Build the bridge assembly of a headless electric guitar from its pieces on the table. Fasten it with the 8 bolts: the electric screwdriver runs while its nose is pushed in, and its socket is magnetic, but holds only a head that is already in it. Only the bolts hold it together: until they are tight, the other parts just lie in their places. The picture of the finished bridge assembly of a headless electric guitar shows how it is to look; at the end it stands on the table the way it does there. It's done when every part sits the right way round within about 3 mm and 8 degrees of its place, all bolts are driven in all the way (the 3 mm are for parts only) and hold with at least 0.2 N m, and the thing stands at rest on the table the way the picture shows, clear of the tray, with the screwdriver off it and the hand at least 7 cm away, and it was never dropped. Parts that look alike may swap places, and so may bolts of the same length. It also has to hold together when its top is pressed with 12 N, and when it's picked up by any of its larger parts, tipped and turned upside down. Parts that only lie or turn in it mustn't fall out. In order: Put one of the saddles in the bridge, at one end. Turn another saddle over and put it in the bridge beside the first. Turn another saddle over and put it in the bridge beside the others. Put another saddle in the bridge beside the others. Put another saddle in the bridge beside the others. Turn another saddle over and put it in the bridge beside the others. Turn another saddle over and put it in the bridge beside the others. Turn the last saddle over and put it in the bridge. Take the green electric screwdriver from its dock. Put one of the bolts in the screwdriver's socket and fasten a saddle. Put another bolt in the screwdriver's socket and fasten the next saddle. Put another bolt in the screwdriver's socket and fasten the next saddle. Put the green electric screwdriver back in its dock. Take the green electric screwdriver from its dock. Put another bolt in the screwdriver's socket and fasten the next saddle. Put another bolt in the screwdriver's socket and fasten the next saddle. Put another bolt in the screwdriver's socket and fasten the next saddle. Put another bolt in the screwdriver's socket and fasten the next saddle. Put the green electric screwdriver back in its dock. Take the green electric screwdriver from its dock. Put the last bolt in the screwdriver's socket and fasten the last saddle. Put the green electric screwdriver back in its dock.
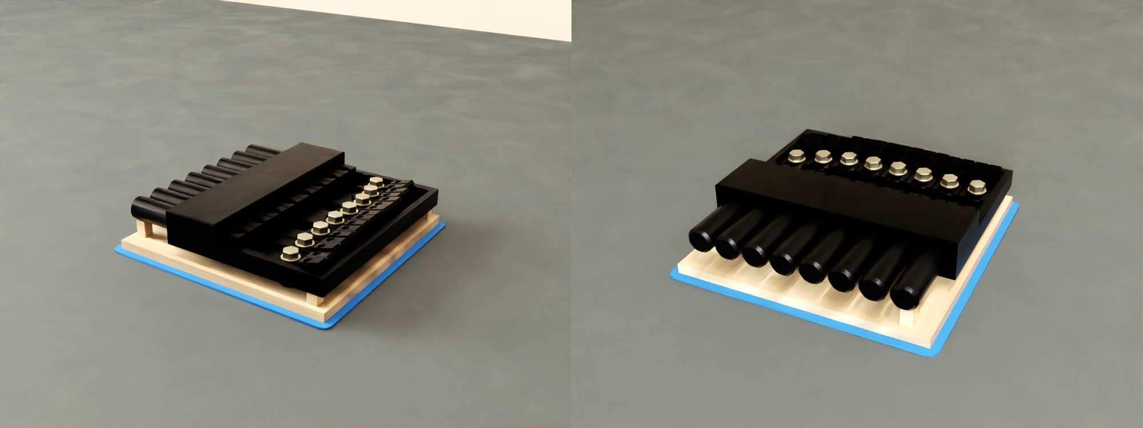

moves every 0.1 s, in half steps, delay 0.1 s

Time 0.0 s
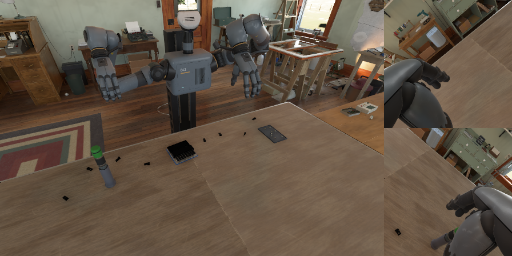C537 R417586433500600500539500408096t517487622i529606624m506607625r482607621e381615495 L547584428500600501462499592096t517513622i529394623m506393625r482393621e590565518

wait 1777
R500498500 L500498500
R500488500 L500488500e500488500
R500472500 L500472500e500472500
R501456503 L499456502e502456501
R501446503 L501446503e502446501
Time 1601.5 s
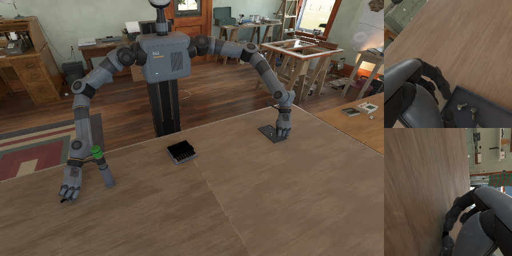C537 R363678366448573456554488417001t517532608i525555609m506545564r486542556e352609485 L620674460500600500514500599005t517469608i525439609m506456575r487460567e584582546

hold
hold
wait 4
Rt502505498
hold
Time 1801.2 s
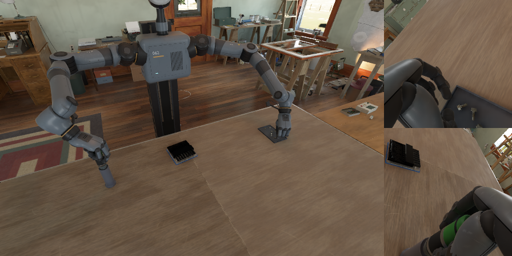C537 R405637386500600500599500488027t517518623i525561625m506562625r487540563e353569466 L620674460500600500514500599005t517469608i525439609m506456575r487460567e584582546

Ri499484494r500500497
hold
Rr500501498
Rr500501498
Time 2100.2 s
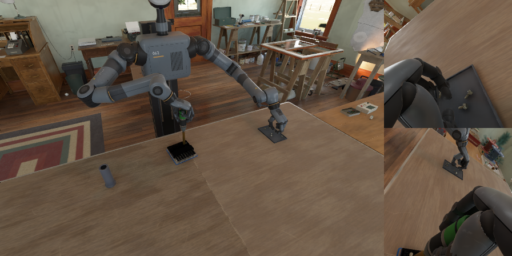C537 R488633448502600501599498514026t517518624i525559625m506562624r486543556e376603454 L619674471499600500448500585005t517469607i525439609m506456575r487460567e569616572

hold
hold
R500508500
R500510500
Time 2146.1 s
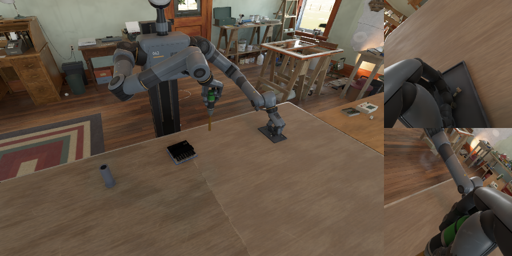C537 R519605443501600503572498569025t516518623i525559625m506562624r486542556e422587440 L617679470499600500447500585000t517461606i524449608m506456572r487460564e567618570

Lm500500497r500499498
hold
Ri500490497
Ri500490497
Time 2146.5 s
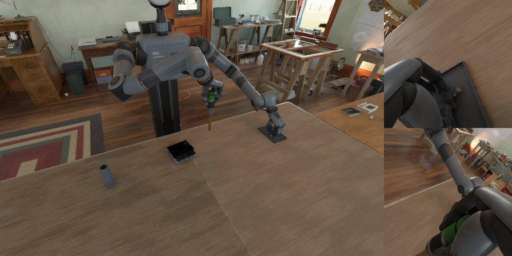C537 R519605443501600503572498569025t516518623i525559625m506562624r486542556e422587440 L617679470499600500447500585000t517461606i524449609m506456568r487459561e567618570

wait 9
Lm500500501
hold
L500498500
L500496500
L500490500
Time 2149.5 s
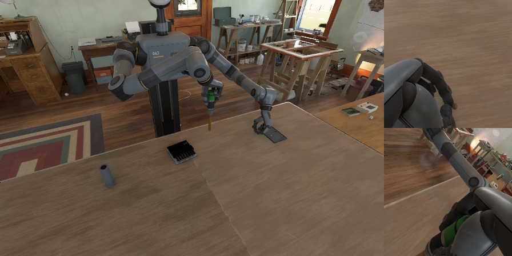C537 R519605443501600503572498569025t516518623i525559625m506562624r486542556e422587440 L585667460442581494451471582000t517462607i524449609m506456569r487459560e566620567

L435492480495494537500
Rt502529492i500489496 L433490483495494537500
Ri500489496 L432490485495496537500
Ri500489496 L430492484495496537500
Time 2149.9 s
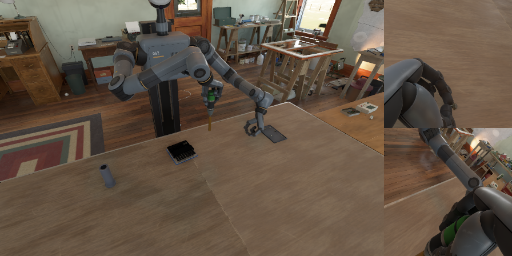C537 R519605443501600503572498569025t517518623i525559625m506562624r486542556e422587440 L571664456422562489457461582000t517462607i524449609m506456569r487459560e562625565

Ri500489496 L431494483495496537500
Ri500489496 L432494481495496537500
L432494481493496536500
L432496481493496536500
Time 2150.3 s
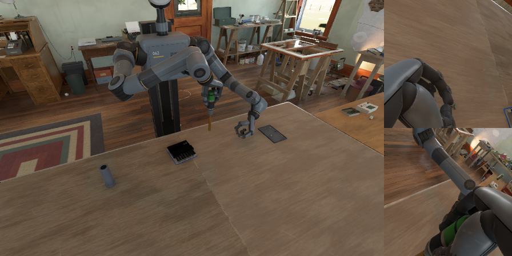C537 R519605443501600503572498569025t517518623i525559625m506562624r486542556e422587440 L556662452409538485467453582000t517462607i524449609m506456569r487459560e556630563

L432496481493496536500
L432494481492494538500
L429494482492494538500i500504497
L433494483494496534500
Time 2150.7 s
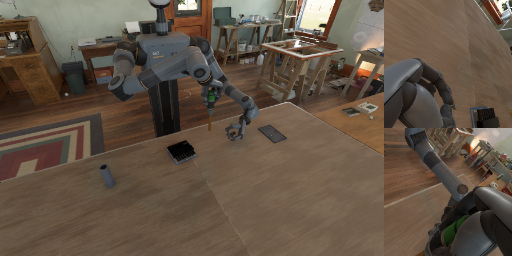C537 R519605443501600503572498569025t517518623i525559625m506562624r486542556e422587440 L542660447403511480477450584000t517462607i524449609m506456569r487459560e548636562

L445494486494496528500
L453494488495498522500
L451492487
L447488485498500504500
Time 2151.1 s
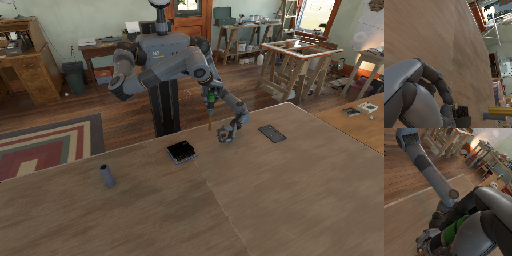C537 R519605443501600503572498569025t517518623i525559625m506562624r486542556e422587440 L530658444403489478486450586000t517462607i524449609m506456569r487459560e540640560

Rt501529492 L455488489
L468492494
L484496497
Ri500490496 L496498500
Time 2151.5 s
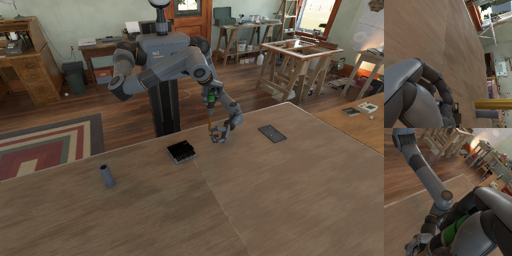C537 R519605443501600503572498569025t517518623i525559625m506562624r486542556e422587440 L520656442403487478487450586000t517462607i524449609m506456569r487459561e536642560

Rt502529492i500490496
hold
hold
Ri500490497
Ri500490497
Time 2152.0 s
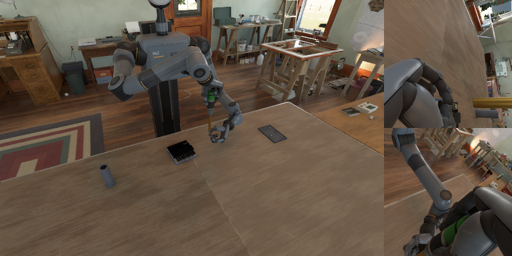C537 R519605443501600503572498569025t516518623i525559625m506562624r486542556e422587440 L520656442403487478487450586000t517462607i524449609m506456569r487459560e536642560

L500500500
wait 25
Rt503529492
hold
hold
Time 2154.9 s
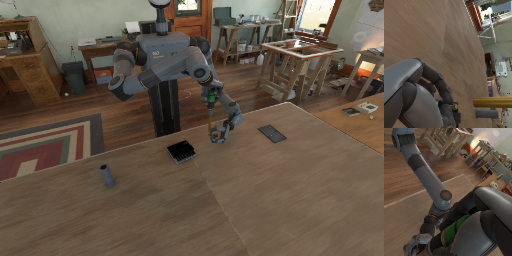C537 R519605443501600503572498569025t517518623i525559625m506562624r486542556e422587440 L520656442403487478487450586000t517462607i524449609m506456569r487459560e536642560

Rt502529492i500489496
Ri500489496
Ri500489496
Ri500489496
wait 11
Rt501529492
hold
hold
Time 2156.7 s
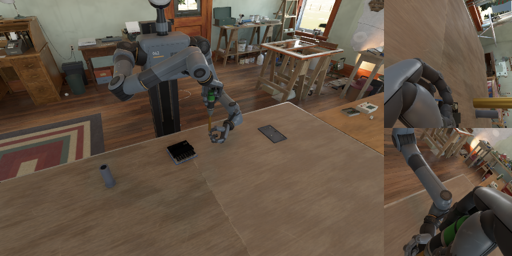C537 R519605443501600503572498569025t517518623i525559625m506562624r486542556e422587440 L520656442403487478487450586000t517462607i524449609m506456569r487459560e536642560

Ri500490496
Rt502529492i500490496
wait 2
Ri500490497
Ri500490497
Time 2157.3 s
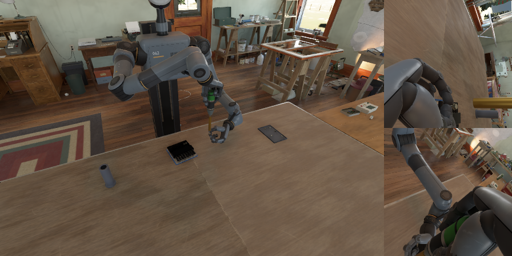C537 R519605443501600503572498569025t516518623i525559625m506562624r486542556e422587440 L520656442403487478487450586000t517462607i524449609m506456569r487459560e536642560

hold
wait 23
Rt503529492
hold
hold
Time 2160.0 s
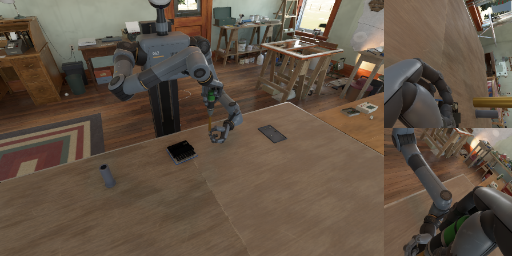C537 R519605443501600503572498569025t517518623i525559625m506562624r486542556e422587440 L520656442403487478487450586000t517462607i524449609m506456569r487459560e536642560

Rt502529492i500489496
Ri500489496
Ri500489496
Ri500489496
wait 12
Rt501529492
hold
hold
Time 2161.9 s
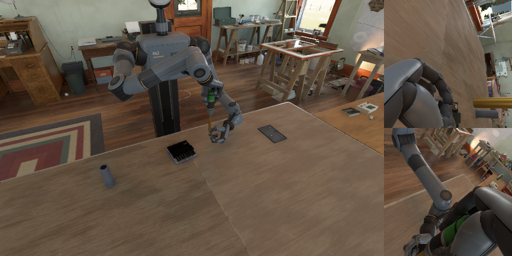C537 R519605443501600503572498569025t517518623i525559625m506562624r486542556e422587440 L520656442403487478487450586000t517462607i524449609m506456569r487459560e536642560

Ri500490496
Ri500490496
Rt502529492
hold
Ri500490497
Ri500490497
hold
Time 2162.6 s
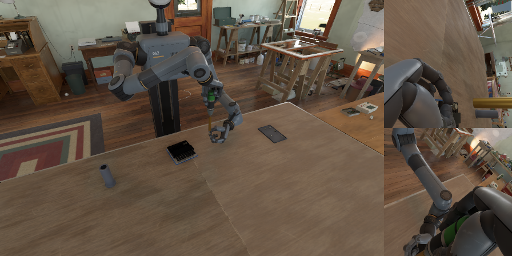C537 R519605443501600503572498569025t516518623i525559625m506562624r486542556e422587440 L520656442403487478487450586000t517462607i524449609m506456569r487459560e536642560

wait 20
Rt503529492
hold
hold
Rt502529492i500489496
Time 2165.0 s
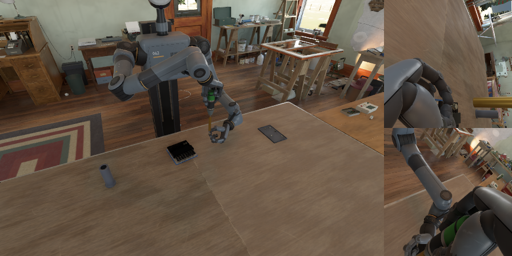C537 R519605443501600503572498569025t517518623i525559625m506562624r486542556e422587440 L520656442403487478487450586000t517462607i524449609m506456569r487459560e536642560

Ri500489496
Ri500489496
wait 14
Rt501529492
hold
hold
Ri500490496
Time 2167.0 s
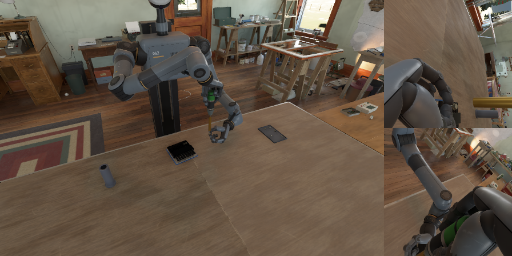C537 R519605443501600503572498569025t516518623i525559625m506562624r486542556e422587440 L520656442403487478487450586000t517462607i524449609m506456569r487459560e536642560

Ri500490496
Rt502529492i500490496
hold
Ri500490497
Ri500490497
hold
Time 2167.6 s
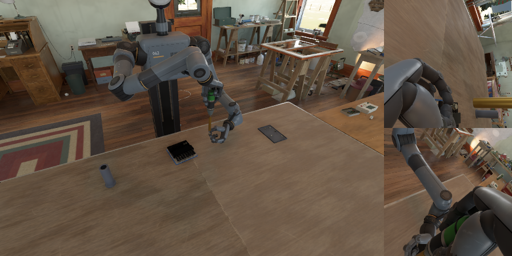C537 R519605443501600503572498569025t516518623i525559625m506562624r486542556e422587440 L520656442403487478487450586000t517462607i524449609m506456569r487459560e536642560

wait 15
Rt503529492
hold
hold
Rt502529492i500489496
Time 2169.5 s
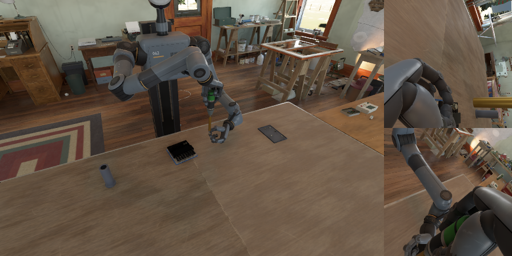C537 R519605443501600503572498569025t517518623i525559625m506562624r486542556e422587440 L520656442403487478487450586000t517462607i524449609m506456569r487459560e536642560

Ri500489496
Ri500489496
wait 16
Rt501529492
hold
hold
Ri500490496
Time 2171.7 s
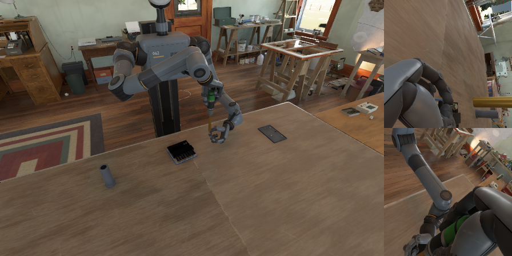C537 R519605443501600503572498569025t516518623i525559625m506562624r486542556e422587440 L520656442403487478487450586000t517462607i524449609m506456569r487459560e536642560

Ri500490496
Rt502529492
hold
Ri500490497
Ri500490497
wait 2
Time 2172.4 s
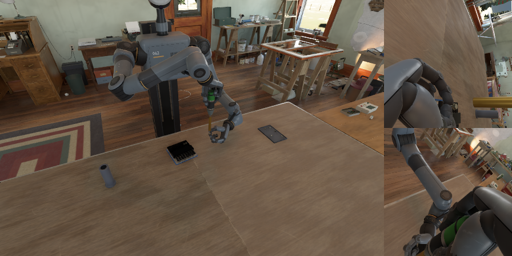C537 R519605443501600503572498569025t516518623i525559625m506562624r486542556e422587440 L520656442403487478487450586000t517462607i524449609m506456569r487459560e536642560

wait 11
Rt503529492
hold
hold
Ri500489496
Rt502529492i500489496
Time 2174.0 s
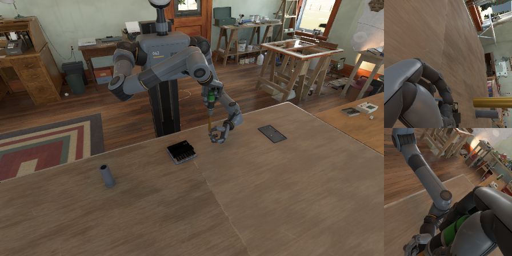C537 R519605443501600503572498569025t517518623i525559625m506562624r486542556e422587440 L520656442403487478487450586000t517462607i524449609m506456569r487459560e536642560

Ri500489496
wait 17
Rt501529492
hold
hold
Ri500490496
Rt502529492i500490496
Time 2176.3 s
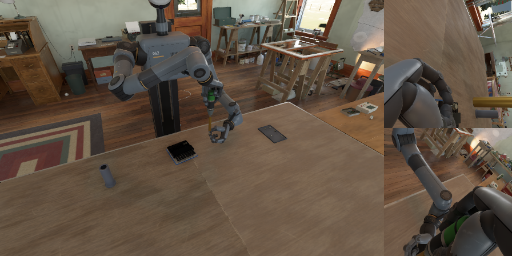C537 R519605443501600503572498569025t516518623i525559625m506562624r486542556e422587440 L520656442403487478487450586000t517462607i524449609m506456569r487459560e536642560

Ri500490496
hold
Ri500490497
Ri500490497
hold
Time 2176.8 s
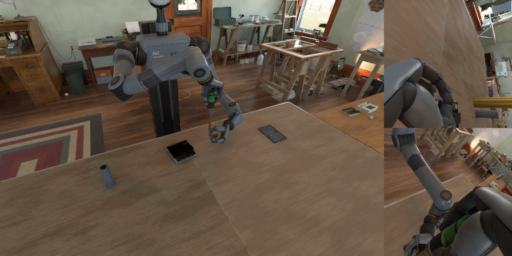C537 R519605443501600503572498569025t516518623i525559625m506562624r486542556e422587440 L520656442403487478487450586000t517462607i524449609m506456569r487459560e536642560

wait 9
Rt503529492
hold
hold
Ri500489496
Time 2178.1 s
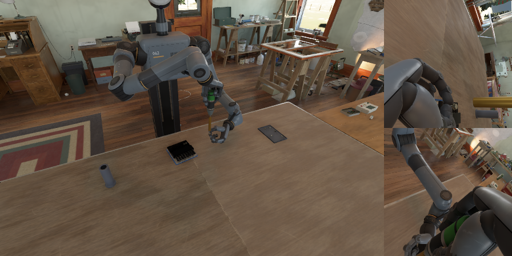C537 R519605443501600503572498569025t517518623i525559625m506562624r486542556e422587440 L520656442403487478487450586000t517462607i524449609m506456569r487459560e536642560

Ri500489496
Rt502529492i500489496
hold
Ri500490496
hold
Ri500490496
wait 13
Ri500490497
Ri500490497
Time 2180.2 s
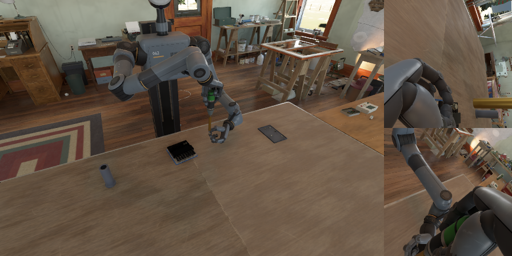C537 R519605443501600503572498569025t517518623i525559625m506562624r486542556e422587440 L520656442403487478487450586000t517462607i524449609m506456569r487459561e536642560

hold
Rt501529492i500489496
Ri500489496
Ri500489496
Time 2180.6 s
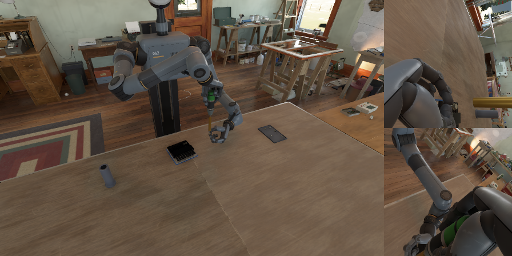C537 R519605443501600503572498569025t517518623i525559625m506562624r486542556e422587440 L520656442403487478487450586000t517462607i524449609m506456569r487459560e536642560

Ri500490496
Rt502529492
hold
Ri500490497
Ri500490497
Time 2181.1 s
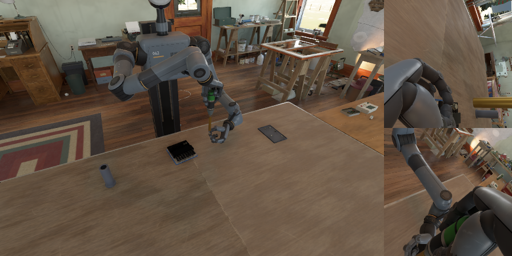C537 R519605443501600503572498569025t516518623i525559625m506562624r486542556e422587440 L520656442403487478487450586000t517462607i524449609m506456569r487459560e536642560

Ri500490497
Ri500490496
Ri500490496
Ri500490496
Ri500490497
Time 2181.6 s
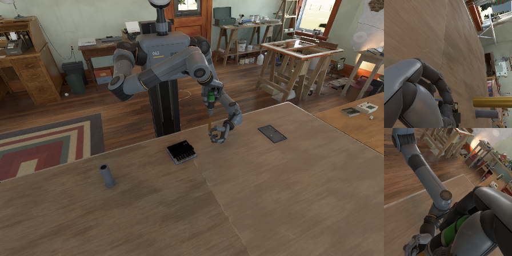C537 R519605443501600503572498569025t516518623i525559625m506562624r486542556e422587440 L520656442403487478487450586000t517462607i524449609m506456569r487459560e536642560

Ri500490497
Ri500490497
Ri500490496
Ri500490496
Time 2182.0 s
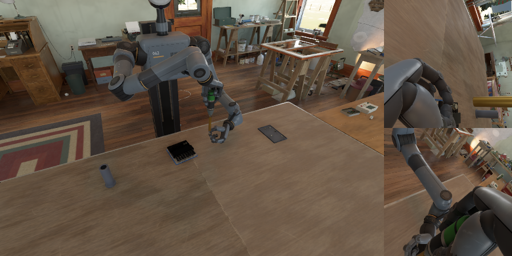C537 R519605443501600503572498569025t516518623i525559625m506562624r486542556e422587440 L520656442403487478487450586000t517462607i524449609m506456569r487459560e536642560

Ri500490496
Ri500490497
Ri500490497
Ri500490497
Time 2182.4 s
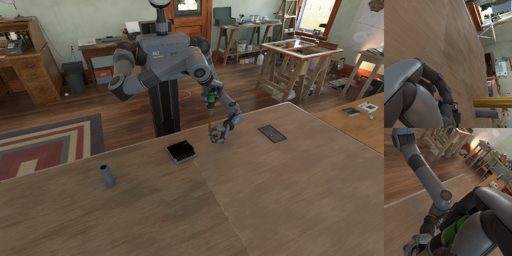C537 R519605443501600503572498569025t516518623i525559625m506562624r486542556e422587440 L520656442403487478487450586000t517462607i524449609m506456569r487459560e536642560

Rt503529492i500490496
Ri500490496
Ri500490496
hold
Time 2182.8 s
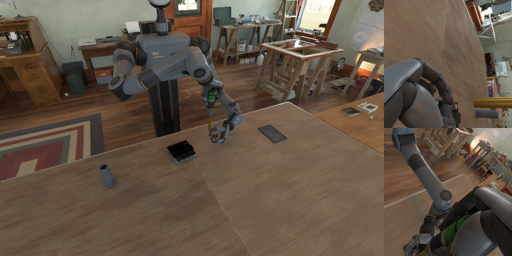C537 R519605443501600503572498569025t517518623i525559625m506562624r486542556e422587440 L520656442403487478487450586000t517462607i524449609m506456569r487459560e536642560

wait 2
Ri500490497
Ri500490497
hold
Rt502529492i500489496
Ri500489496
Ri500489496
Ri500490496
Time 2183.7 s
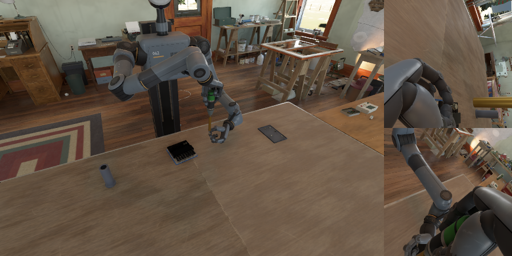C537 R519605443501600503572498569025t517518623i525559625m506562624r486542556e422587440 L520656442403487478487450586000t517462607i524449609m506456569r487459560e536642560

Ri500490496
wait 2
Ri500490497
Ri500490497
hold
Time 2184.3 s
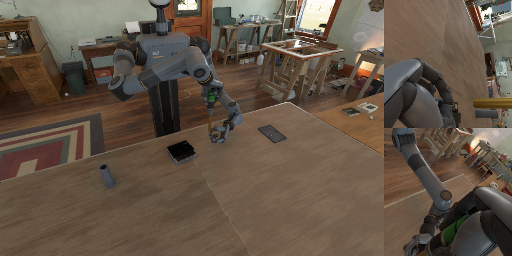C537 R519605443501600503572498569025t517518623i525559625m506562624r486542556e422587440 L520656442403487478487450586000t517462607i524449609m506456569r487459560e536642560

hold
Rt501529492
hold
hold
hold
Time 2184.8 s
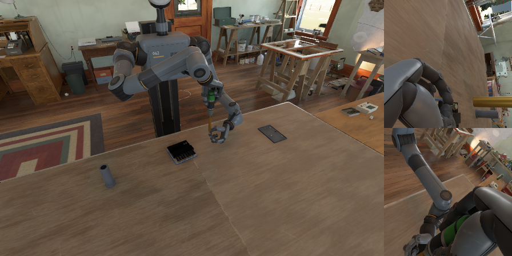C537 R519605443501600503572498569025t516518623i525559625m506562624r486542556e422587440 L520656442403487478487450586000t517462607i524449609m506456569r487459560e536642560

Ri500490496
Ri500490496
Rt502529492i500490496
Ri500490497
Ri500490497
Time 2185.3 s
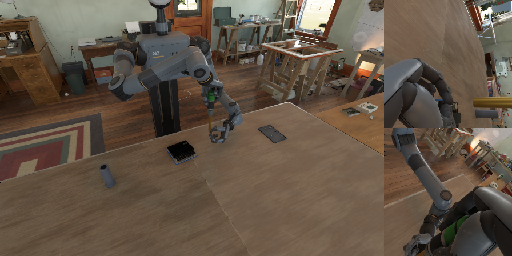C537 R519605443501600503572498569025t516518623i525559625m506562624r486542556e422587440 L520656442403487478487450586000t517462607i524449609m506456569r487459560e536642560

Ri500490497
Ri500490496
Ri500490496
Ri500490496
Ri500490497
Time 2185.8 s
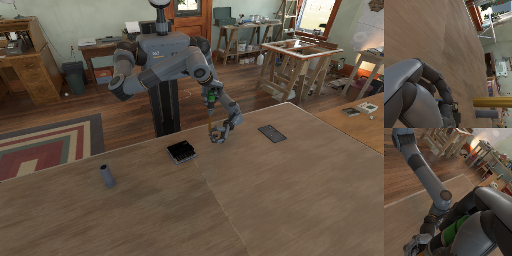C537 R519605443501600503572498569025t516518623i525559625m506562624r486542556e422587440 L520656442403487478487450586000t517462607i524449609m506456569r487459560e536642560

Ri500490497
Ri500490497
Ri500490496
Ri500490496
